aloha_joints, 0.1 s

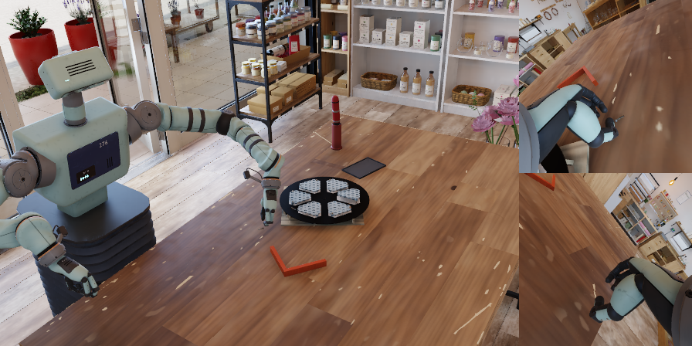R joints 21 91 -11 130 84 -69 62, 451 -319 151, 0 1 -100, 98 18 0, 18, tips 14 18 91, 14 60 92, 5 36 62. L joints 40 70 -38 90 117 -61 -5, 517 309 24, -19 -18 -96, -77 63 4, 6, tips 15 -26 91, 15 -53 92, 5 -36 62. Torso joints 187. Base. Camera 1445 -809 1007, -56 67 -48, 79 61 -7
[0.703, 1.216, -0.657, 1.564, 2.037, -1.067, -0.090, 0.07, 0.015, -0.026, 0.091, 0.015, -0.053, 0.092, 0.005, -0.036, 0.062, 0.374, 1.591, -0.198, 2.270, 1.466, -1.196, 1.085, 0.22, 0.014, 0.018, 0.091, 0.014, 0.060, 0.092, 0.005, 0.036, 0.062, 0.187, 0.000, 0.000, 0.000]

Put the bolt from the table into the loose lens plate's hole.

[0.705, 1.210, -0.659, 1.557, 2.033, -1.067, -0.094, 0.07, 0.015, -0.026, 0.091, 0.014, -0.053, 0.092, 0.005, -0.037, 0.062, 0.374, 1.591, -0.198, 2.270, 1.465, -1.196, 1.085, 0.23, 0.013, 0.018, 0.091, 0.014, 0.060, 0.092, 0.005, 0.036, 0.063, 0.187, 0.000, 0.000, 0.000]
